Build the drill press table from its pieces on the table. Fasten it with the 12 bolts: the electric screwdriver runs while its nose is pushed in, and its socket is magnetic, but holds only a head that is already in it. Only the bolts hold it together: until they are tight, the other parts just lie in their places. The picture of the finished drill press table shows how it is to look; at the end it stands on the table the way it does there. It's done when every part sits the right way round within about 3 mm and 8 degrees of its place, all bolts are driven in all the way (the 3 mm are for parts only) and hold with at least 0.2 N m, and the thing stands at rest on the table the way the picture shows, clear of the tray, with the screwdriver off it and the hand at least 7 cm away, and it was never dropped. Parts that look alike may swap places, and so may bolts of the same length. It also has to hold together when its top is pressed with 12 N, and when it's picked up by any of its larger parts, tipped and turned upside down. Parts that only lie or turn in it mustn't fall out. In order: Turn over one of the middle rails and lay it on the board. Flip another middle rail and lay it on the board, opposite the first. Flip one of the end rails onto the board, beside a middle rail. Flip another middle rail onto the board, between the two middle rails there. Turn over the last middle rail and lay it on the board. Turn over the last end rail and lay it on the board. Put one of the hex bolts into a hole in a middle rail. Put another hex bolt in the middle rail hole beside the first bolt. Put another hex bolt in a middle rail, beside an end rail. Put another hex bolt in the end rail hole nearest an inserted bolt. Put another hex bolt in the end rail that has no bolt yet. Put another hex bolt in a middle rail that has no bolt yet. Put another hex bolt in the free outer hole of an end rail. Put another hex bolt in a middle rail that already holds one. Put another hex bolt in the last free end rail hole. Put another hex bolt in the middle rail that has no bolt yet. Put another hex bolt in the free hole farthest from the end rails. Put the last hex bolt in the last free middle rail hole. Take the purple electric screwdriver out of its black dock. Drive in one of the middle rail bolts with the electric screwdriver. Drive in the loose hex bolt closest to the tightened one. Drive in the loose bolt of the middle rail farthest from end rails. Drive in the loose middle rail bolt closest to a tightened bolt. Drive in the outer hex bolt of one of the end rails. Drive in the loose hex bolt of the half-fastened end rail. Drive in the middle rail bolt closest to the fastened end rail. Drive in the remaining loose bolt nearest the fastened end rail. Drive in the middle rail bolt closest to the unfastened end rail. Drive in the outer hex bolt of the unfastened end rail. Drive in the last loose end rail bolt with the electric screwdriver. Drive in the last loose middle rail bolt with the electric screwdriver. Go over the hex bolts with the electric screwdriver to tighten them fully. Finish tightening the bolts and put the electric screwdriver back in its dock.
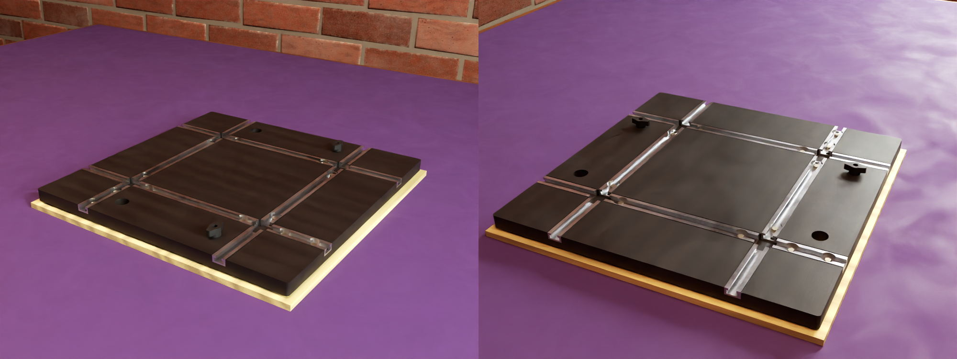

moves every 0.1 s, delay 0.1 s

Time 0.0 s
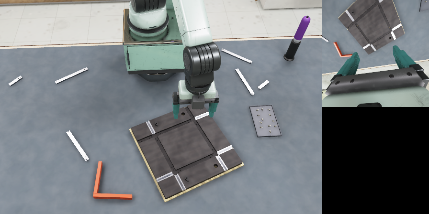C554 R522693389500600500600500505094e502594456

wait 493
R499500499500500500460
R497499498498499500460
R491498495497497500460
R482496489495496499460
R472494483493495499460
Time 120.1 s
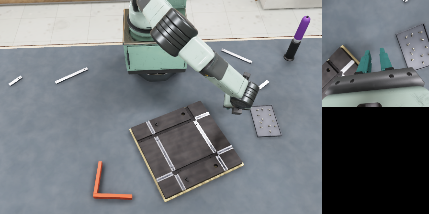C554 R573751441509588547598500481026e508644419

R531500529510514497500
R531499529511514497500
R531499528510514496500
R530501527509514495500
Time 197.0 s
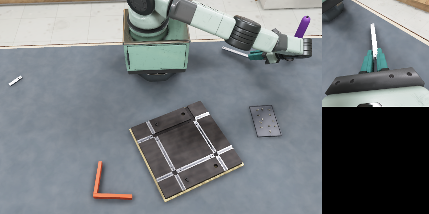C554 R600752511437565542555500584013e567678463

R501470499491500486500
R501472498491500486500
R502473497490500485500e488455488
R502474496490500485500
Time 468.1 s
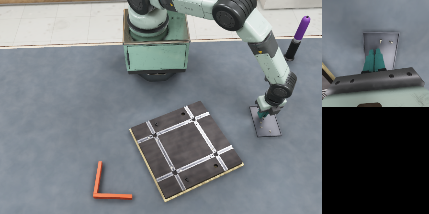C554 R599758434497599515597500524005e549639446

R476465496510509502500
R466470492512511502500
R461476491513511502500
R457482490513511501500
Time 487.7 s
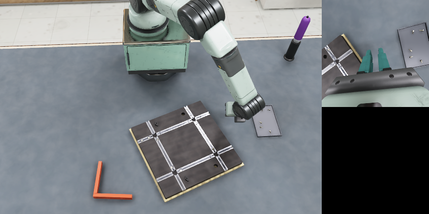C554 R574751429499589545600500503019e529636431

R545504489489489499500
R545505488488489498500
R541507487488489498500
R537508488488489498500
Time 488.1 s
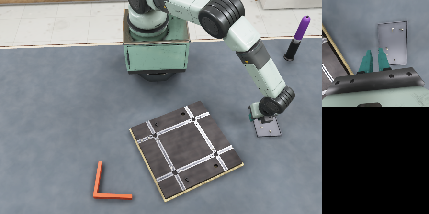C554 R593753424494596528598500520019e544643439

R530509489489490497500
R521512492491492497500
R511513494494494498500
R506512498497497499500
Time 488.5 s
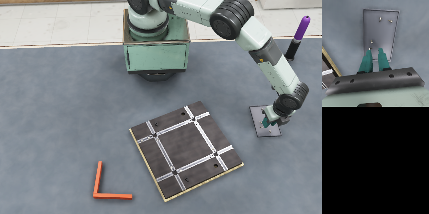C554 R603758420495599515595500532019e551649443

R502509499
R500505500499500499500
R500501500
R500499500500500500500
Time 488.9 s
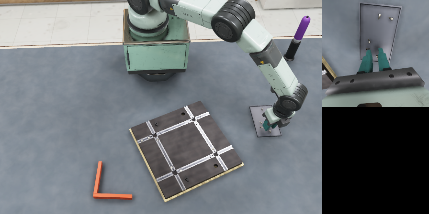C554 R603760420496599513595500533019e551650443

hold
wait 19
R500500500500500500490
R501501500
R501503500
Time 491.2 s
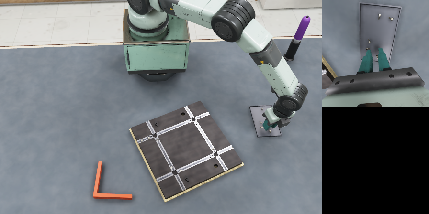C554 R603760420495599513595500533019e551650443

R501505500
R501505500e498505497
R500505500
R499504499
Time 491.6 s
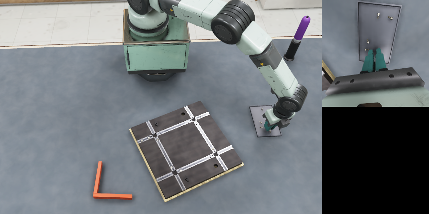C554 R604763420495599513595500533009e551652443

R500503500
R500502500
R500502500
hold
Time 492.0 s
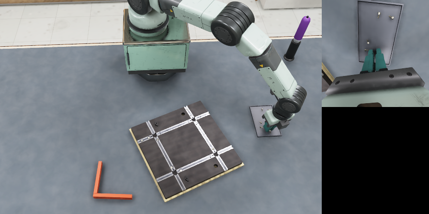C554 R604764420495599513595500533009e551653442

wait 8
R500500500500500500503
R500500500500500500503
R500500500500500500503
R500500500500500500494
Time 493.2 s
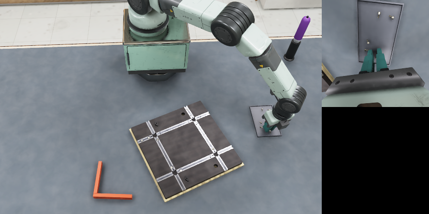C554 R604764420495599513595500533012e551653442

hold
hold
hold
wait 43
R500498500
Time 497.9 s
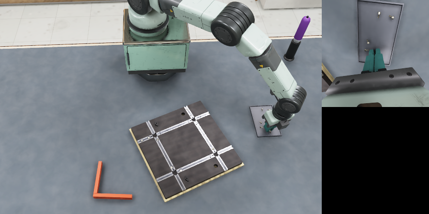C554 R604764420495599513595500533005e551653442

R501493500
R500487501501501500500
R497479501504504501500
R492473501507507502500
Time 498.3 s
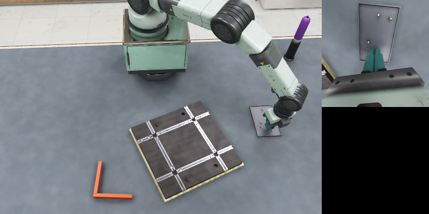C554 R603758420495599516595500530005e550650442

R485471502510510503500
R479475503512512503500
R475481504512513502500
R472485503513513502500
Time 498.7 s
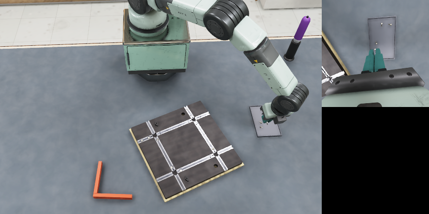C554 R595747421496595532599500513005e542642437

R470488503513513501500
R469490502513513500500
R467492502513512500500
R466493503512512499500
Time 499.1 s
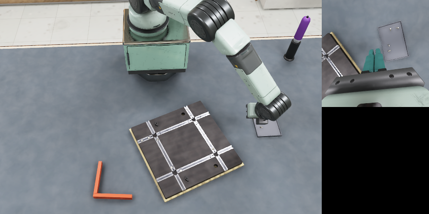C554 R581743422504587550600500493005e529638430

R465494503512513499500
R465495503513513498500
R466496502512512497500
R465497501512512497500
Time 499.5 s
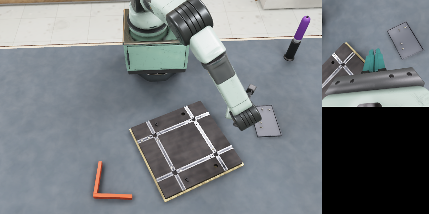C554 R566740424517576563597500474005e513636424

R465498502512512496500
R466500502512513496500
R468502502511513495500
R468505502511513494500
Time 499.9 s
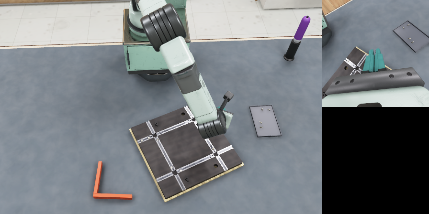C554 R551740425535562570589500455005e495639419

R471507501511512494500
R473510500511512494500
R477515501510512493500
R481519501508511494500e466531495
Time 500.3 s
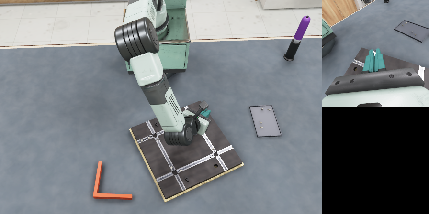C554 R539745425554546570579500439005e478648416

R488523500506508495500
R494522499504505497500
R498516499
R499509500
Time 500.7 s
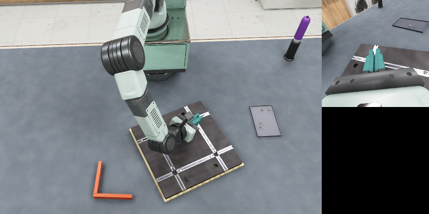C554 R536753425562539568574500433005e472660415

R500504500
hold
hold
hold
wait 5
